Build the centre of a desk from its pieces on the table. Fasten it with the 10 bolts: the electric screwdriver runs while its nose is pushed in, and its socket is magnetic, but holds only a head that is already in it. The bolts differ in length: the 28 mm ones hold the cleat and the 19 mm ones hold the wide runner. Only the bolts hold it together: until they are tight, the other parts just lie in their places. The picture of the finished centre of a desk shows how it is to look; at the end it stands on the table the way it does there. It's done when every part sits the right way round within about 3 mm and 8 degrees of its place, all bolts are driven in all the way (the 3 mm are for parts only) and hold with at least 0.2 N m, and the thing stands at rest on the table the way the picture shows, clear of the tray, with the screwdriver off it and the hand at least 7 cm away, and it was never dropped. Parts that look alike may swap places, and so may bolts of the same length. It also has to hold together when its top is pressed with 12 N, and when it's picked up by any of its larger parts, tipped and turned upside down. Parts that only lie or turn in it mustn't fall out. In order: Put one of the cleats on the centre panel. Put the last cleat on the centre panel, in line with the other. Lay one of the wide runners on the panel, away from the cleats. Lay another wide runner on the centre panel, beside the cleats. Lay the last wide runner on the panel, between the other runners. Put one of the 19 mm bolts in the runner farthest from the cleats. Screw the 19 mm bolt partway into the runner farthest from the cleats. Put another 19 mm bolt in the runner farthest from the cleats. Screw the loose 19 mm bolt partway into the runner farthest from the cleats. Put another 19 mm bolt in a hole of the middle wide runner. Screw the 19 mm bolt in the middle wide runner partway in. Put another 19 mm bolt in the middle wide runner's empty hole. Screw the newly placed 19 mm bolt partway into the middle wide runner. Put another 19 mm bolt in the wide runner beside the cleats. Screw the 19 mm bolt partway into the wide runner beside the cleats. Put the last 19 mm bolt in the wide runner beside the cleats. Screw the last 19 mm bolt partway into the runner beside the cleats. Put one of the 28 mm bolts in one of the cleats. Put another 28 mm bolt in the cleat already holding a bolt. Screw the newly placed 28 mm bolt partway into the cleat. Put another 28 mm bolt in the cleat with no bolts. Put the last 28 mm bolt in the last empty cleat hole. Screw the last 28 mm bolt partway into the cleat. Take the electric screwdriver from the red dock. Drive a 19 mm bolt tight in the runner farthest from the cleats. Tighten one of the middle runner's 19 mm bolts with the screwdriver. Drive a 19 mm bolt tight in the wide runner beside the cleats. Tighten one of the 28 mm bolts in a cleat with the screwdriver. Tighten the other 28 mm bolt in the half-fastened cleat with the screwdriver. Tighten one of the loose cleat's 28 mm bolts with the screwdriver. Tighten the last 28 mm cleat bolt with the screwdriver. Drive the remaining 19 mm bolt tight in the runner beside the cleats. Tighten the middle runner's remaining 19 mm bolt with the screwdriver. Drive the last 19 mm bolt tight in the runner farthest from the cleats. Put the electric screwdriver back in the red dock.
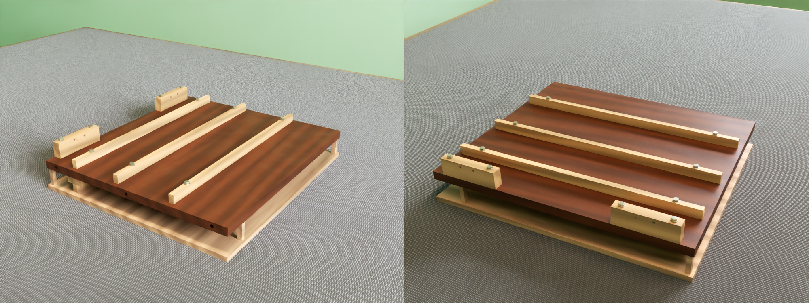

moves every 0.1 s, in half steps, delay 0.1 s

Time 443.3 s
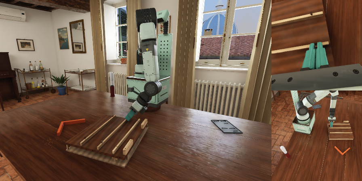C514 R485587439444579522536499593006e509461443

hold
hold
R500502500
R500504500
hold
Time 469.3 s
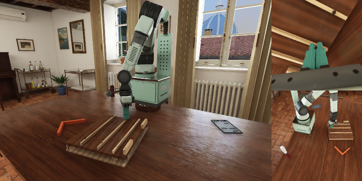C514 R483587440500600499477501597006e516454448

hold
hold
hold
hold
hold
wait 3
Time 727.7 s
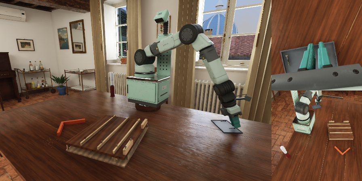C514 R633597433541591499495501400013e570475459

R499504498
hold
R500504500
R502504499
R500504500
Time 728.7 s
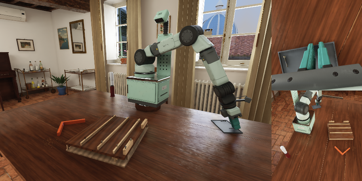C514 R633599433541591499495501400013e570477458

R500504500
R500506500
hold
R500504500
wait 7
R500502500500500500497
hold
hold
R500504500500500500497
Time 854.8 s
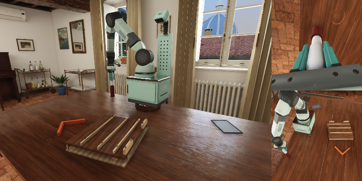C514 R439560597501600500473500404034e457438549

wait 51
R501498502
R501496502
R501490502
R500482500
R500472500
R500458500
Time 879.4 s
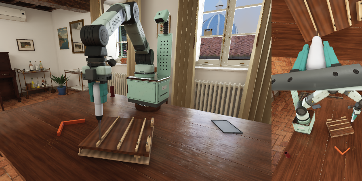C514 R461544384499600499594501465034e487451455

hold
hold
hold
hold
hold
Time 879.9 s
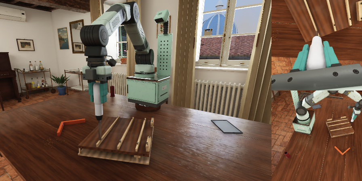C514 R461544384499600499594501465034e487451455

hold
hold
hold
hold
hold
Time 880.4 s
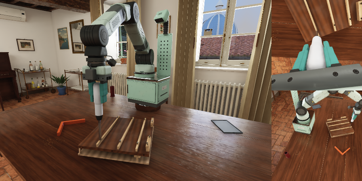C514 R461544384499600499594501465034e487451455

hold
hold
hold
hold
hold
hold
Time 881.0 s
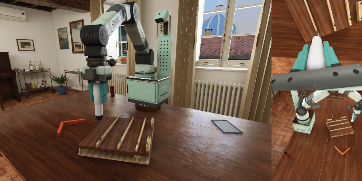C514 R461544384499600499594500465034e487451455

hold
hold
hold
hold
hold
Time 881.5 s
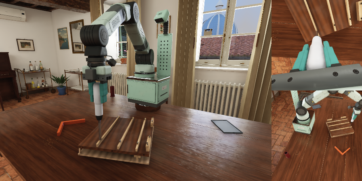C514 R461544384499600499594500465034e487451455

hold
hold
hold
hold
hold
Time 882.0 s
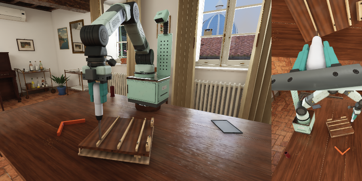C514 R461544384499600499594500465034e487451455

hold
hold
hold
hold
hold
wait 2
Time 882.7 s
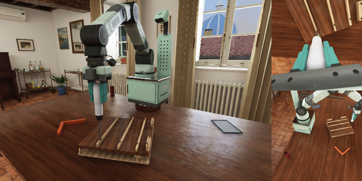C514 R461544384499600499594500465034e487451455

hold
hold
hold
hold
hold
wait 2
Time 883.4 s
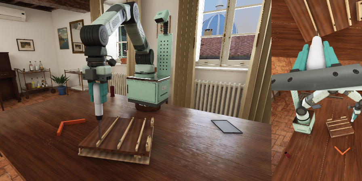C514 R461544384499600499594500465034e487451455

hold
hold
hold
hold
hold
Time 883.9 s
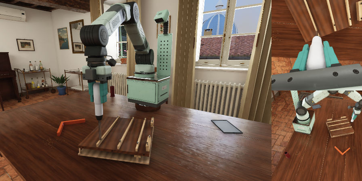C514 R461544384499600499594500465034e487451455

hold
hold
hold
hold
hold
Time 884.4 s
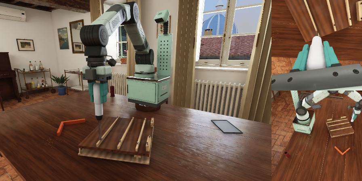C514 R461544384499600499594500465034e487451455

hold
hold
hold
hold
hold
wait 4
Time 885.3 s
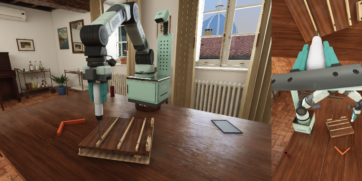C514 R461544384499600499594500465034e487451455

hold
hold
hold
hold
hold
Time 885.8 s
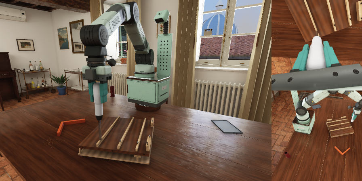C514 R461544384499600499594500465034e487451455

hold
hold
hold
hold
hold
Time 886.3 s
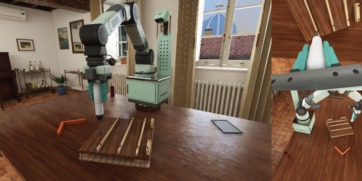C514 R462543384500600500594500465034e487451454

hold
hold
hold
hold
hold
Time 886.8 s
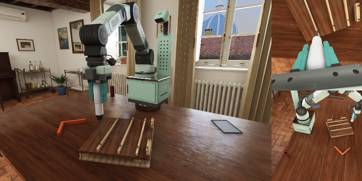C514 R462543384500600500594500465034e487451454

hold
hold
hold
hold
hold
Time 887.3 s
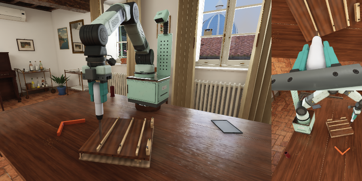C514 R462543384500600500594500465034e487451454

hold
hold
hold
hold
hold
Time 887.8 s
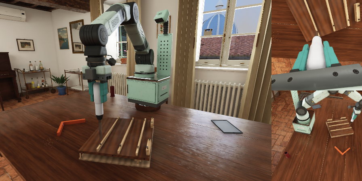C514 R462543384500600500594500465034e487451454

hold
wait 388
R500496500
R500494500
R500490500
R500486500
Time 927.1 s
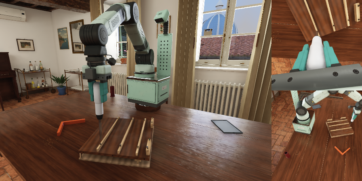C514 R462543384500600500594500465034e487451454

R500482500
R502478499
R506476498500498500500
R513478495502496499500
R531486491502494499500
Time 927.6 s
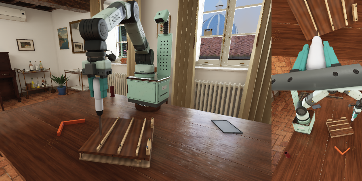C514 R462538384500600500594500465034e487449456

R551494487502490499500
R566506481502486499500
R569518480502486499500
R558522484500490500500
R541520489500492500500
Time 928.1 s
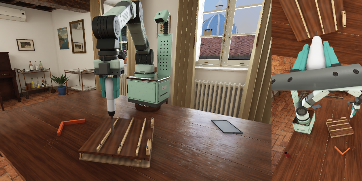C514 R476539380501600503597500475034e493451453

R519516495
R506508500
hold
R500498500
hold
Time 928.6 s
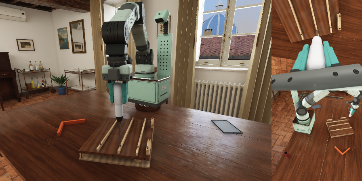C514 R481543379500600503598500478034e495452451

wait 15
R500502500
R500508500
R500510500
R500510500
R500508500
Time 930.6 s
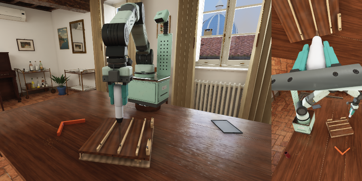C514 R481544379500600503598500478034e495453451

R500510500
R500510500
R500510500
R501512502
hold
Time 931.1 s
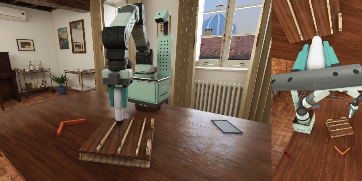C514 R481547378500600503598500478034e495454450

hold
hold
R500506500
R500508500
R500510500
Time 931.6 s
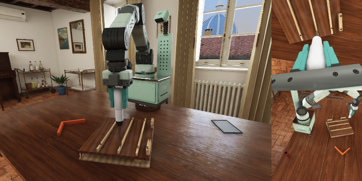C514 R481547378500600503598500478034e495454450

hold
hold
R501508502
hold
hold
